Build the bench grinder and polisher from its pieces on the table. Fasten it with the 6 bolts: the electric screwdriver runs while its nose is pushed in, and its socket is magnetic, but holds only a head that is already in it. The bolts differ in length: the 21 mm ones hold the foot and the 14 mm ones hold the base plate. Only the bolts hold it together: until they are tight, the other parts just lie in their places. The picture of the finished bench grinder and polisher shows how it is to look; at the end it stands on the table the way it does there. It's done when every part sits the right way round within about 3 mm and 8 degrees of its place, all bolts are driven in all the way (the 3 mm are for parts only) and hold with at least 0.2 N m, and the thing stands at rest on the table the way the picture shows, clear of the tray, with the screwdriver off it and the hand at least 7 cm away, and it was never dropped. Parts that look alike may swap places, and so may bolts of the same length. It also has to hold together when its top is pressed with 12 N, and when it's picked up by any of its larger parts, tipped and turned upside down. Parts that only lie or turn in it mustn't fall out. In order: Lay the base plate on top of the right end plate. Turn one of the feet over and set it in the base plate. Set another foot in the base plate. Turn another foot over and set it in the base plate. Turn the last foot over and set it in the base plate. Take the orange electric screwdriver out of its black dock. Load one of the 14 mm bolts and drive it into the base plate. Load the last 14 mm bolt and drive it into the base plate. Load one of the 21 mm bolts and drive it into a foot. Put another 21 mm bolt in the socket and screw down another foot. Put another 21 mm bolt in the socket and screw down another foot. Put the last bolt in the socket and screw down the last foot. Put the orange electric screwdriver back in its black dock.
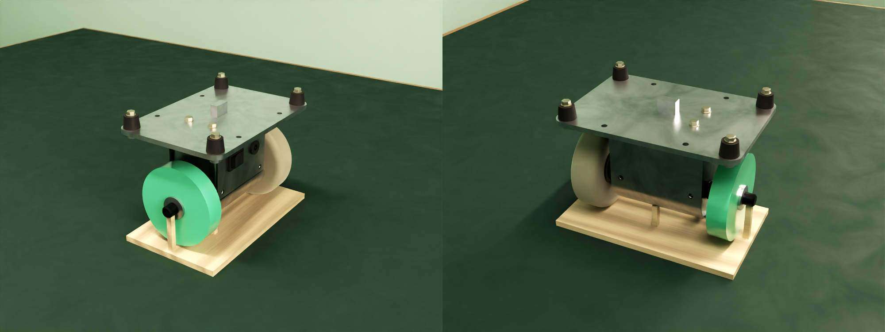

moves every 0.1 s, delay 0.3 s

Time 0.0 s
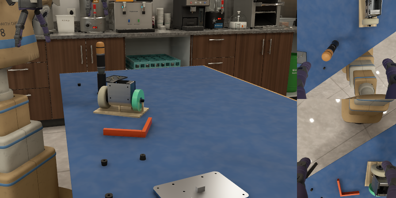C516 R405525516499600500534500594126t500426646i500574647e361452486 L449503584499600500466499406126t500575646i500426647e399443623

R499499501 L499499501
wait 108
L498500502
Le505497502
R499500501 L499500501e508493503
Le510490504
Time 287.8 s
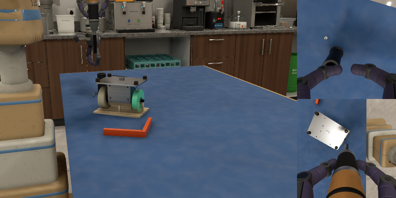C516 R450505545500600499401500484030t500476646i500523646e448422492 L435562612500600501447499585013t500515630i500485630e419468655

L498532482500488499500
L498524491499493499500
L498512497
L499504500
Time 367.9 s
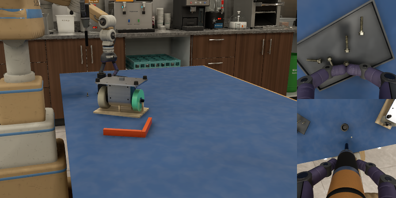C516 R432505603501600500502500400030t500476646i500523646e428418548 L444592684499600500418499443000t500508630i500493631e402492700

L495499496
L493498492
L491498488
L490498488
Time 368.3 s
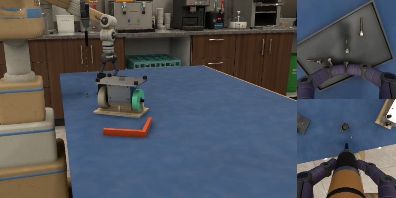C516 R432505603501600500502500400030t500476646i500523646e428417548 L444592684499600500418499443000t500508630i500493631e400497701

L493499491
L496499494t500499499i500502499
Lt500501500i500501500
Lt500502500i500498500
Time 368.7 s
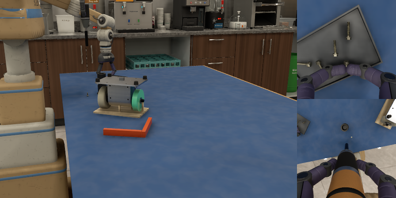C516 R432505603501600500502500400030t500476646i500523646e428417548 L441592680499600500418499443000t500508630i500493631e399498702

Lt500505500i500495500
Lt500504500
hold
hold
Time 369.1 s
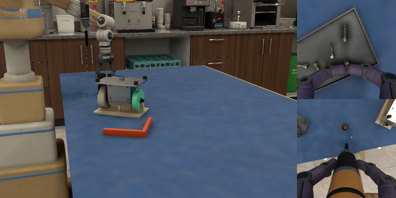C516 R432505603501600500502500400030t500476646i500523646e428417548 L441593679499600500418499443000t500509630i500492631e399498702

hold
hold
L499498498
hold
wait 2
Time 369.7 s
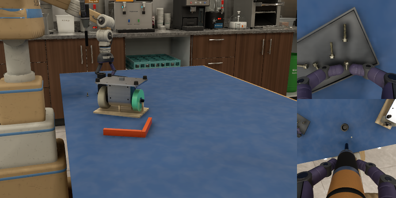C516 R432505603501600500502500400030t500476646i500523646e428417548 L441593679499600500418499443008t500512630i500488631e399498702

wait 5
L499499499
Lt500494500i500505500
hold
Lt500495500i500505500
Lt500499500
Lt500499498i500504497
Lt500498497i500505496
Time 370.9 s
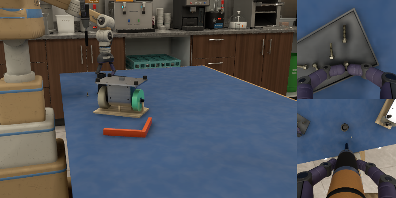C516 R432505603501600500502500400030t500476646i500523646e428417548 L441593678499600500418499443001t500508630i500491631e399498702

Lt500497498i500505497
L499499499t500496498
Li500506497
Lt500495498i500507497
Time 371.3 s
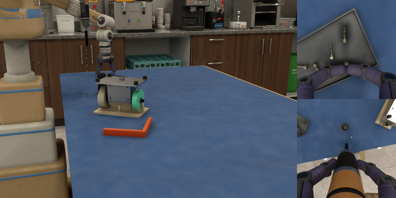C516 R432505603501600500502500400030t500476646i500523646e428417548 L441593678499600500418499443000t500508630i500492630e399498702

Lt500495497i500508496
hold
Lt500494496i500509494
Li500510494
hold
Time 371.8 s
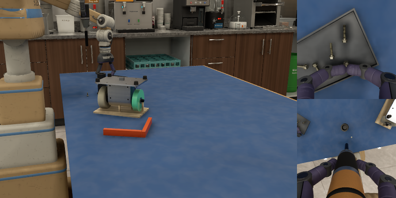C516 R432505603501600500502500400030t500476646i500523646e428417548 L441593678499600500418499443000t500507630i500492630e399498702

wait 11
L499497500
L499494500
L499491500
L499490499
L499490499
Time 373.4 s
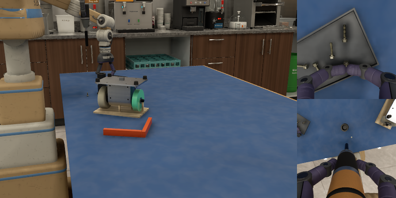C516 R432505603501600500502500400030t500476646i500523646e428417548 L441592678499600500418499443000t500507630i500493630e399498702

L499490498
L499492499
hold
hold
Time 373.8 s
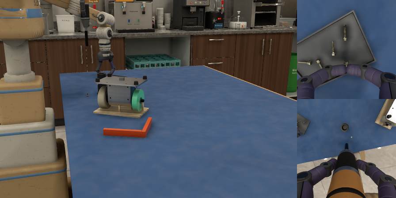C516 R432505603501600500502500400030t500476646i500523646e428417548 L441589678499600500418499443000t500507630i500493630e399497703

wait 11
L499497499
L498496499
L498493499
L499486499500501500500
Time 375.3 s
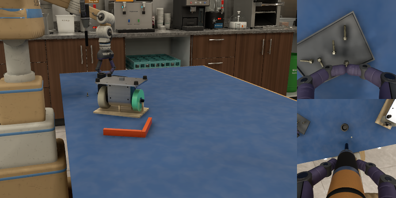C516 R432505603501600500502500400030t500476646i500523646e428417548 L441588678499600500418499443000t500507630i500493630e399496703

L497479498500505500500
L492474496500513500500e501479508
L486473495500523500500e502470510
L482474493500532500500e501469510
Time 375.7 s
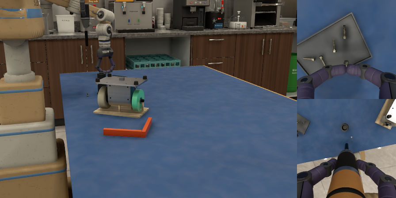C516 R432505603501600500502500400030t500476646i500523646e428417548 L440584678499600500417499444000t500507630i500493630e398495704

L480478492500537501500e500473507
L478483491500540501500
L478487490500540500500
L480490489498536499500
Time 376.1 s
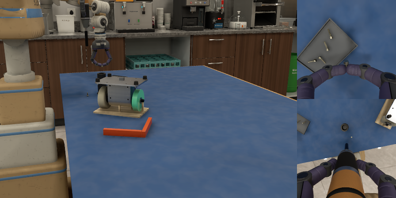C516 R432505603501600500502500400030t500476646i500523646e428417548 L435575677500600501404500472000t500507630i500493630e398484709

L484490484494528497500e492493510
L490489475488514494500
L496488466482500492500
L500488460476490492500
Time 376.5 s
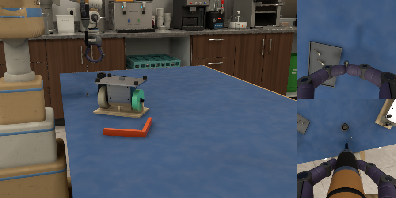C516 R432505603501600500502500400030t500476646i500523646e428417548 L425569672502600499405502532000t500507630i500493630e396478713

L503489457472485493500
L504489457471483494500
L504489456470484495500
L505490455469485496500
